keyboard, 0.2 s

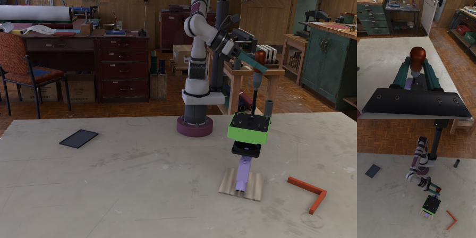R 270 261 1019, 88 47 -10, -10 -1 -99, 34. Camera 674, 1 40 92, 100 -3 0

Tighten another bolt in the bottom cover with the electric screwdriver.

> x34
